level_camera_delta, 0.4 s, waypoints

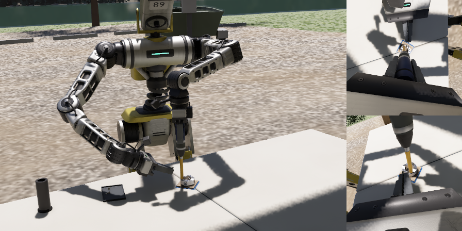R -32 616 1438, 86 44 26, 30 0 -96, 2. L 11 492 1429, 1 100 0, 5 0 100, 33. Base. Camera 1435, -1 27 96, 100 3 0

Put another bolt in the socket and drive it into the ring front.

R508504502500500500498 L500504502499499501467 B500500500
